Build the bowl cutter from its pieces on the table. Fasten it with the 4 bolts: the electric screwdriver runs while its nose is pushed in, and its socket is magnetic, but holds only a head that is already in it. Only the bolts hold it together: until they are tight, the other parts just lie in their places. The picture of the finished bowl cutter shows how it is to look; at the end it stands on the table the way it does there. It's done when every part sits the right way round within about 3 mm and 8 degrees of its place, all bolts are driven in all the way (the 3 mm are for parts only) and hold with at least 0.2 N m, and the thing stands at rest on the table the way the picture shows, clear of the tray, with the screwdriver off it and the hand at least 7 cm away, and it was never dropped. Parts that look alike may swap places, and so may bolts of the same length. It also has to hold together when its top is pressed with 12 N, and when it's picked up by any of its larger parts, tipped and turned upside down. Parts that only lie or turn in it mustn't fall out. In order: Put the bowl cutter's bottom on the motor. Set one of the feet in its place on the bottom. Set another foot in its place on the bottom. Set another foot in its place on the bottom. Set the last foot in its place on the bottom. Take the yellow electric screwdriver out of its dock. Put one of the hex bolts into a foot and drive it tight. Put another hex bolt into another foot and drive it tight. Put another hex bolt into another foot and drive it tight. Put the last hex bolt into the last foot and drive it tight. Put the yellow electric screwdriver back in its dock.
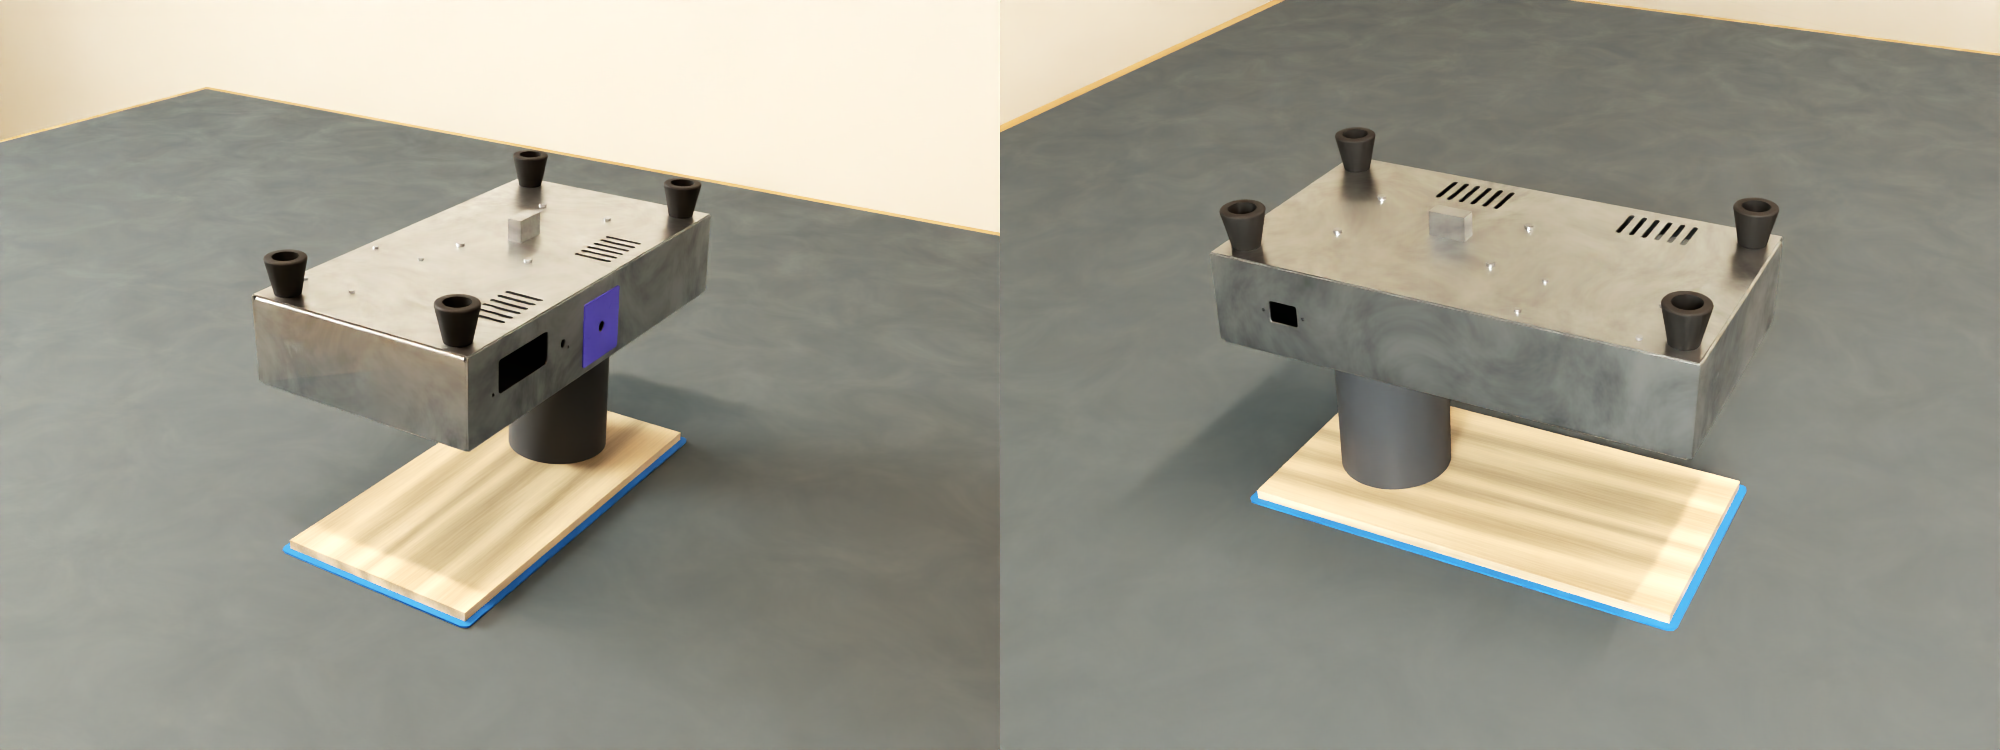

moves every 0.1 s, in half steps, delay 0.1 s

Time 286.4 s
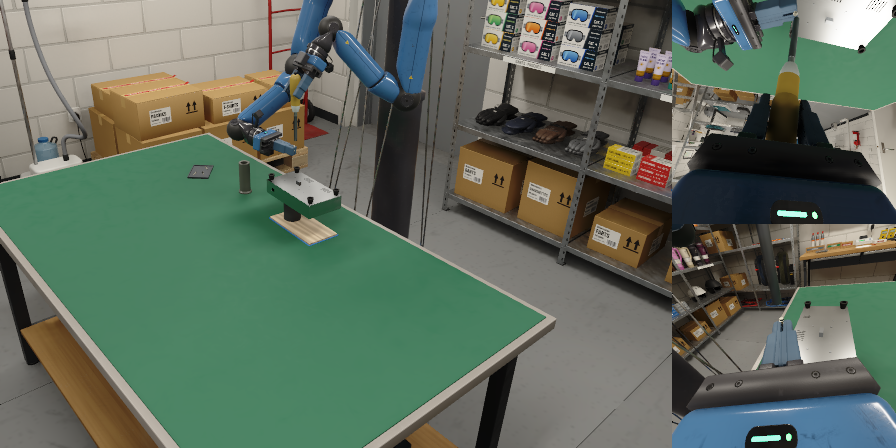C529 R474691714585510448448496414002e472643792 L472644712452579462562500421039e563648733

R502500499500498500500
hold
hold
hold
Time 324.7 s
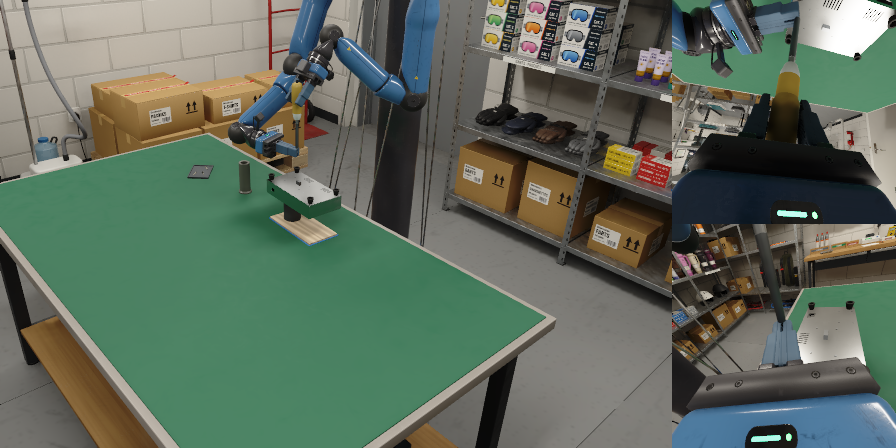C529 R477691713587508451451500413002e471642790 L473650711452578460565501424039e567648733

hold
hold
hold
hold
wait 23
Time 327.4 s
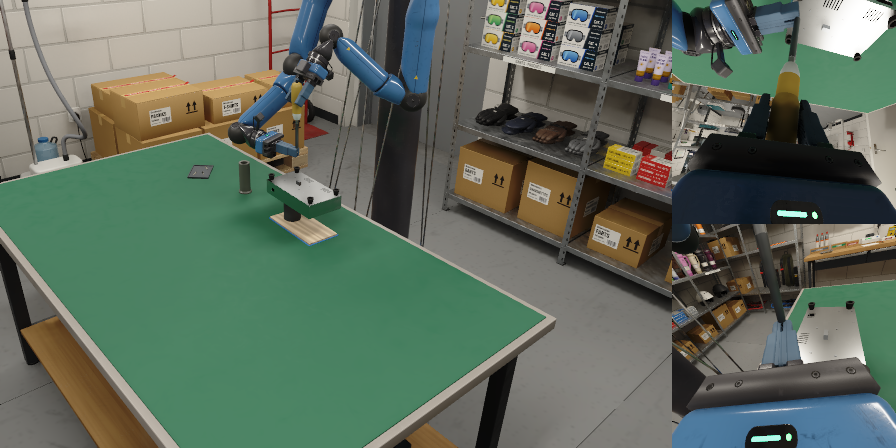C529 R477691713587507451451500413002e471642790 L473650711453579460565501424039e567648733

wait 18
R500500500500500500534
hold
hold
hold
hold
hold
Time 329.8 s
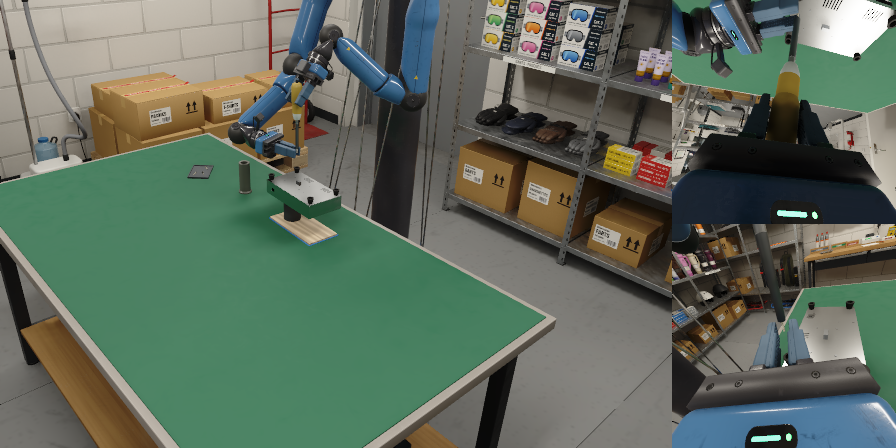C529 R477691713587507451451500413023e471642790 L473650711453579460565501424039e567648733

hold
hold
R501500502
R494506507506500509500 L500506500
R485514510510500520500 L501514502
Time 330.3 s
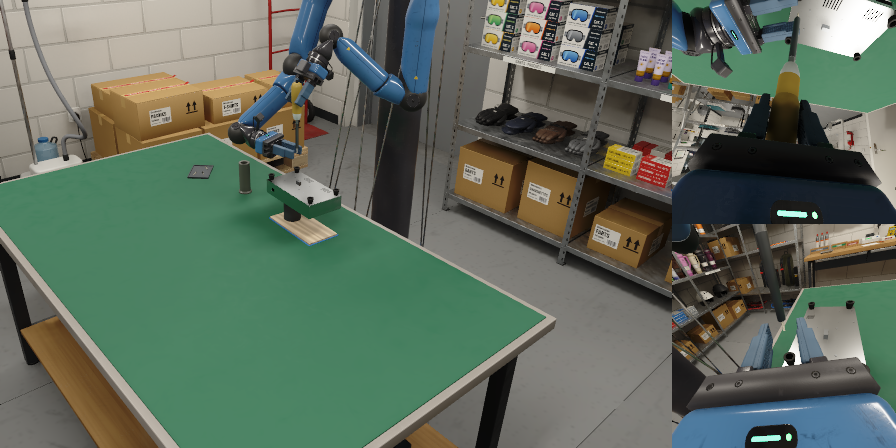C529 R477692713587509451451500413036e471642790 L473650711453579460565501424039e567648733

R484518513514500525500 L503522503
R485518510516500528500 L503528503
R488518507516500530500 L503530501
R491518506517500527500 L503528501
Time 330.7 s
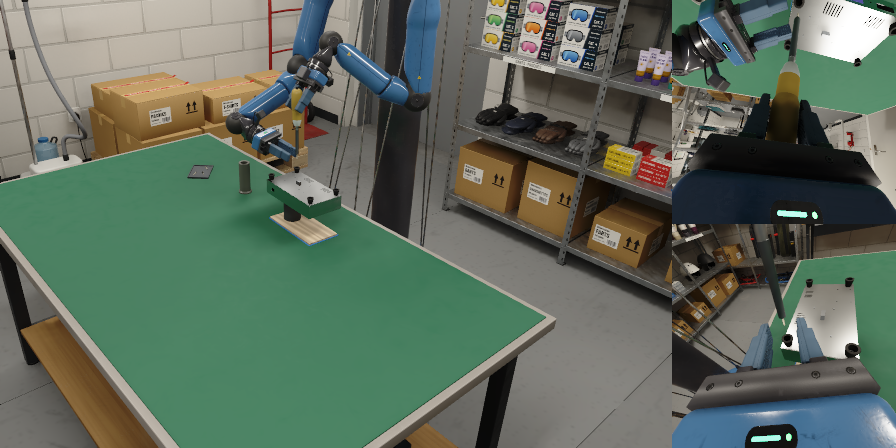C529 R473696715583531453451500413036e474644794 L473656711453579460565501424039e570648733

R497516503513500523500 L503522501
R498512501509500516500 L501514502
R499506503506500509500
hold
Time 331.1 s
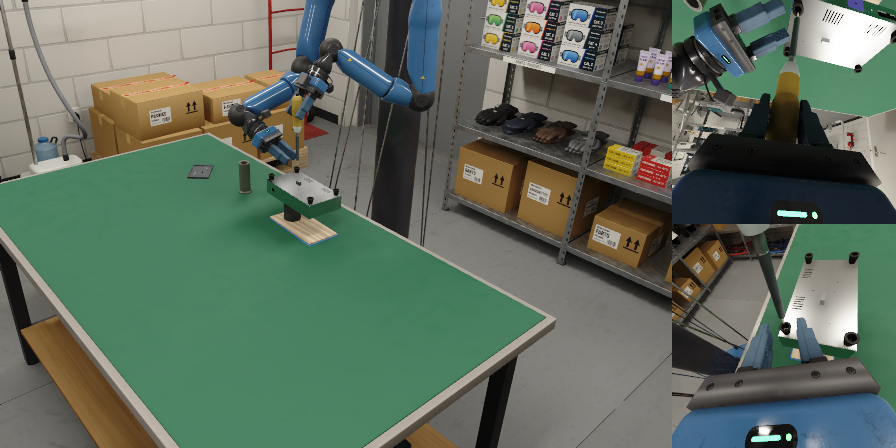C529 R472699716577547457451500413036e478645797 L473660711453579460565501424039e574648733

hold
hold
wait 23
L500500500
L500504500
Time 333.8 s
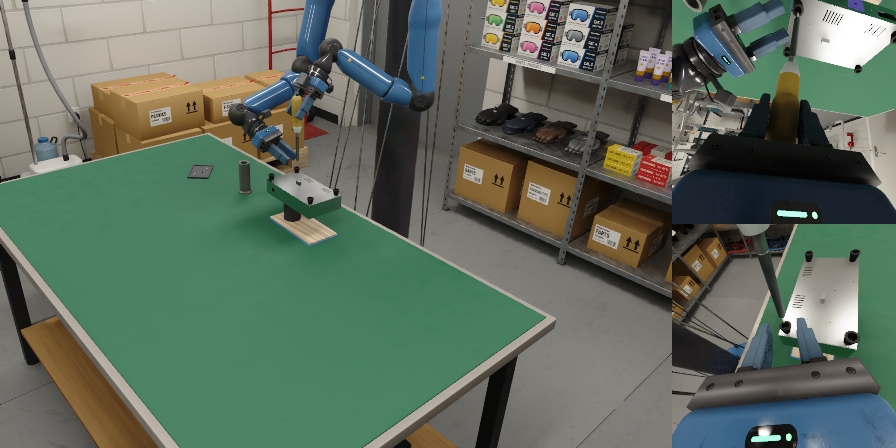C529 R472699716576548457451500413036e478645797 L473660711453579460565501424039e574648733

L501506502
L501506502
L500506500
L500506500
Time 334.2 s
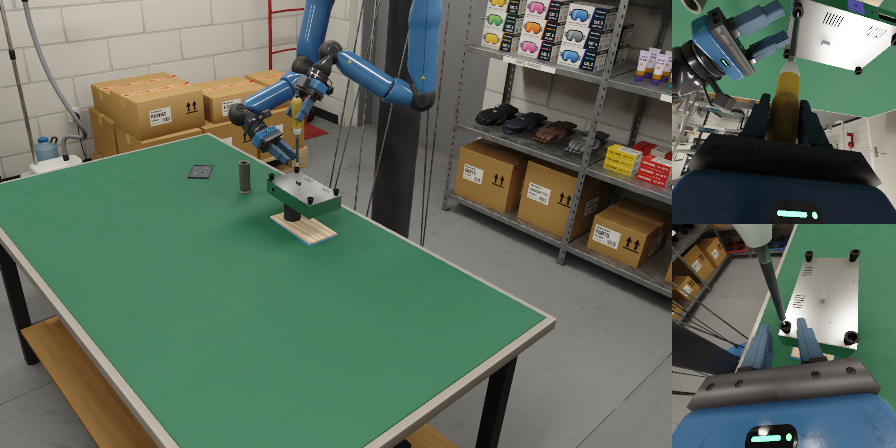C529 R472699716576548457451500413036e478645797 L473662711453579460565500424039e574648733

L500506500
L501506502
L501506502
L500506500
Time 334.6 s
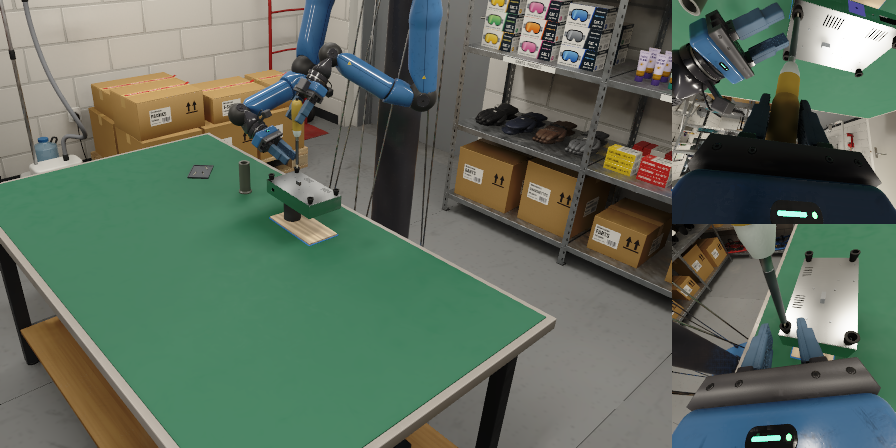C529 R472699716576548457451500413036e478645797 L473664712453579460565500424039e575647733

L500506500
L500506500
L501506502
L501506502
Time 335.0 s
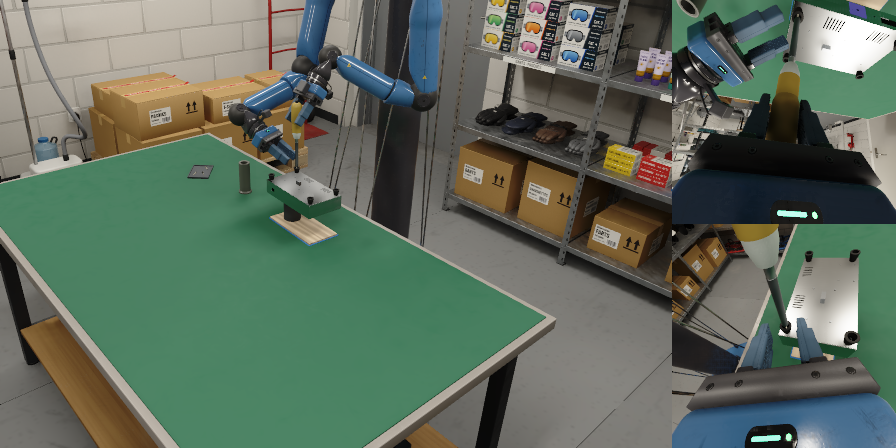C529 R472699716576548457451500413036e478645797 L473665711453579460565501424039e575647733

L500506500
L500506500
L501506502
L500498500
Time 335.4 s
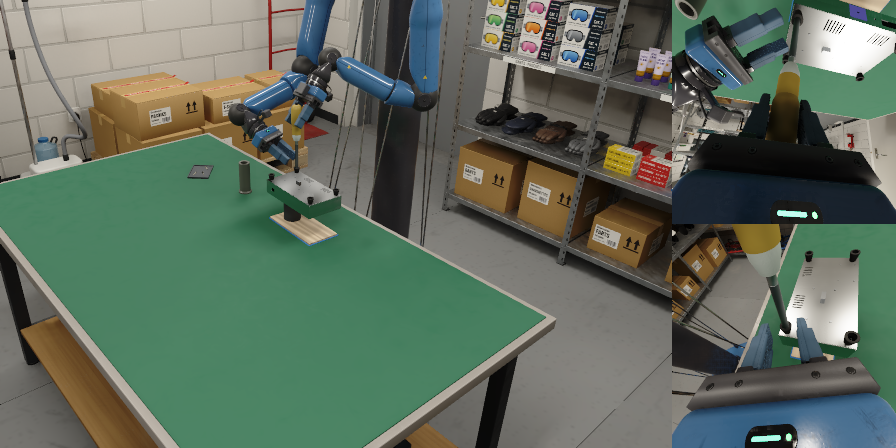C529 R472699716576548457451500413036e478645797 L473667711453579460565500424039e576647733

hold
hold
hold
hold
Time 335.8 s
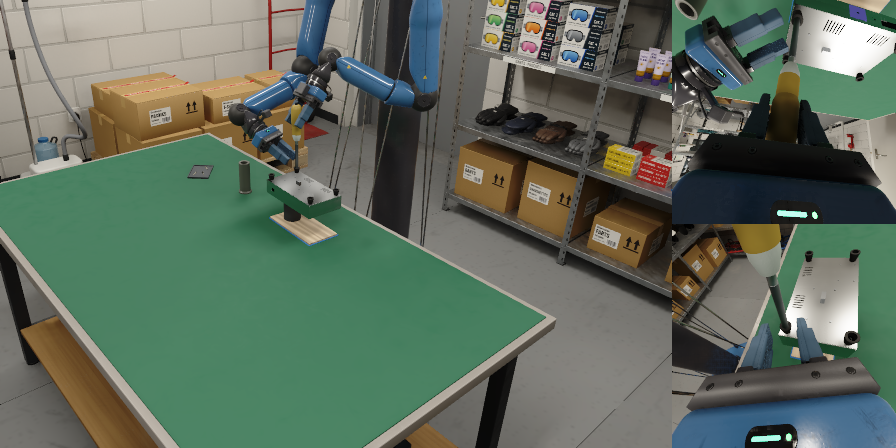C529 R472699716576548457451500413036e478645797 L473667711453579460565500424039e576647733

hold
hold
L501502502
L501506502
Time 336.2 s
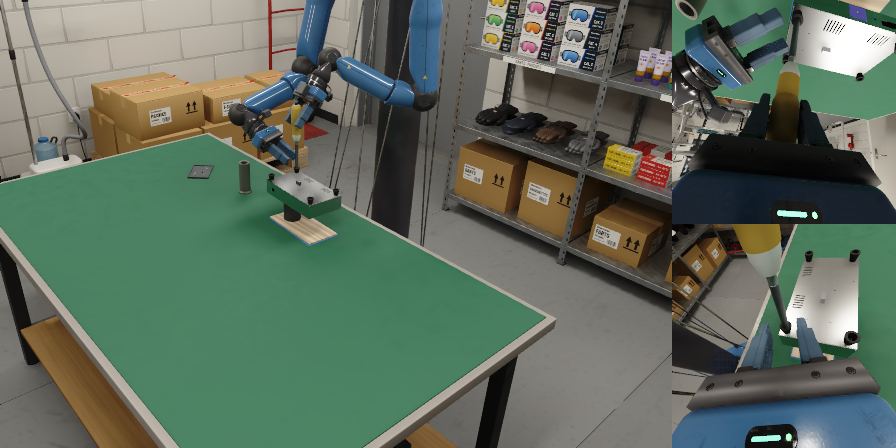C529 R472699716576548457451500413036e478645797 L473667711453579460565500424039e576647733

L500512500
hold
L500508500
L500508500
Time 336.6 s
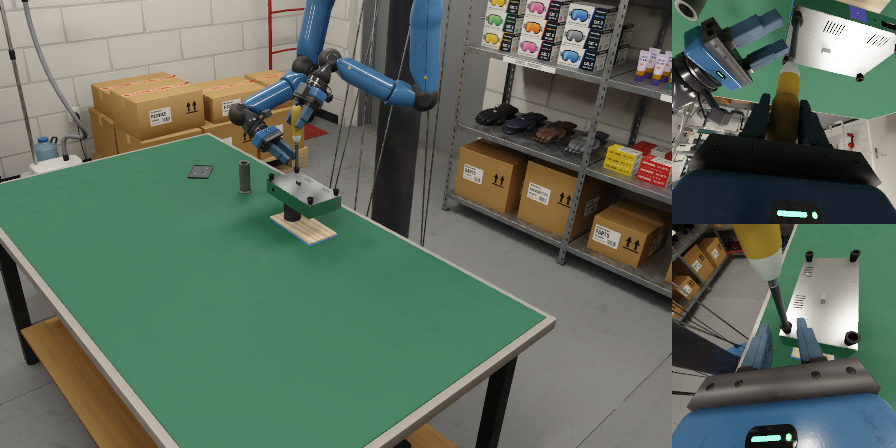C529 R472699716576548457451500413036e478645797 L473668712453579460565500424039e576647733

L499510498
hold
hold
hold
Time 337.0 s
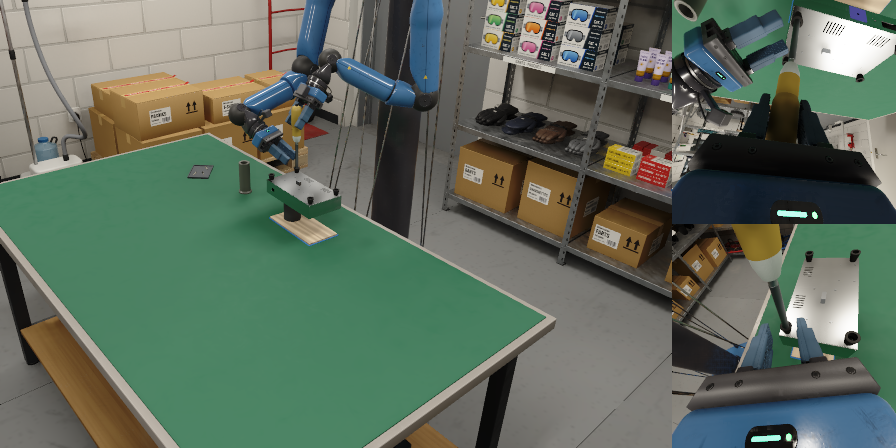C529 R472699716576548457451500413036e478645797 L473668712453579460565500424039e576647733

L500510500
hold
hold
hold
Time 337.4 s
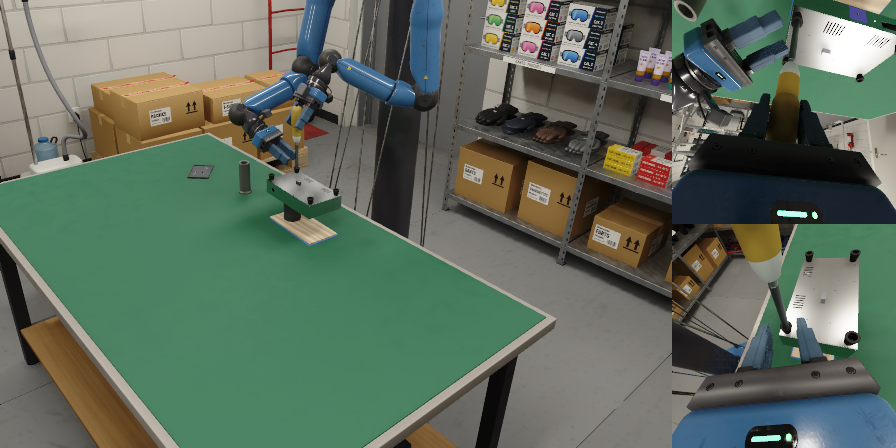C529 R472699716576548457451500413036e478645797 L473668712453578460565500424039e576647733

L499510498
hold
L499510498
hold
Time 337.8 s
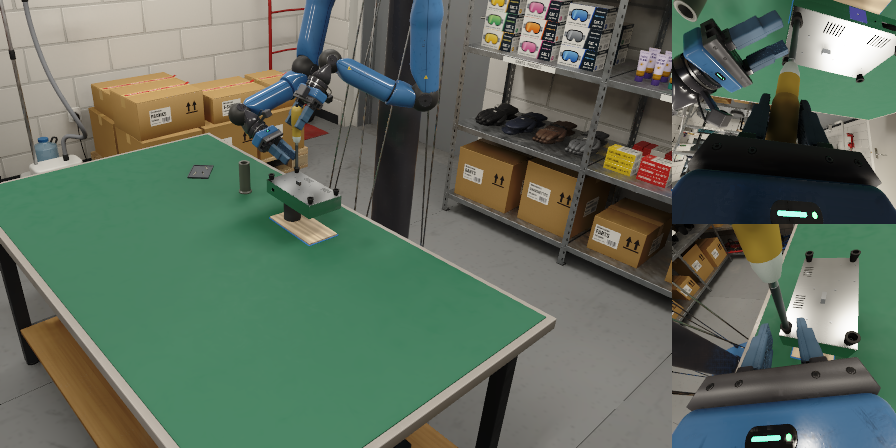C529 R472699716576548457451500413036e478645797 L473669712453578460565500424039e576647733

hold
L500512500
hold
L499510498
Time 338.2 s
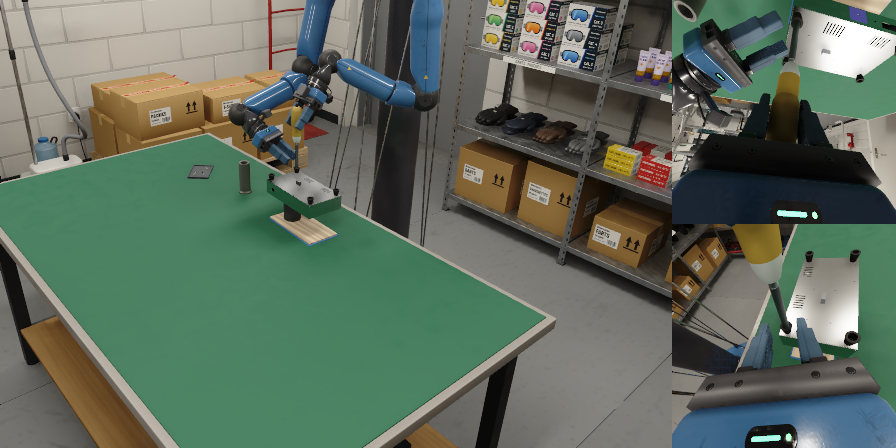C529 R472699716576548457451500413036e478645797 L473669712453578460565500424039e577647733

L499510498
hold
hold
L499512498
